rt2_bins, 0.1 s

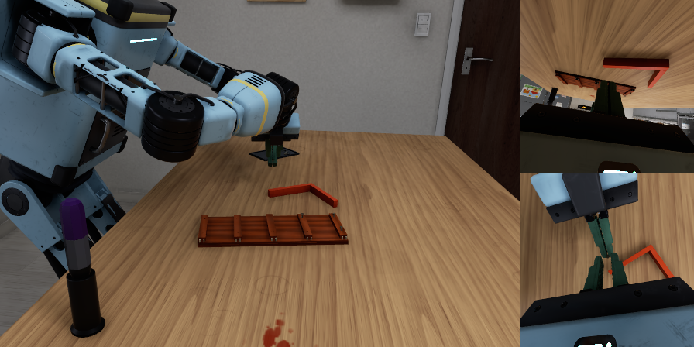R 484 12 119, -9 56 -82, 99 16 0, 15. L 479 40 84, 12 -69 -72, 99 17 0, 2. Base. Camera 581 -1079 431, -11 94 -32, 99 12 1

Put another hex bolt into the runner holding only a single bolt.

0 128 131 124 127 128 128 220 128 128 128 128 128 128 255 128 128 128
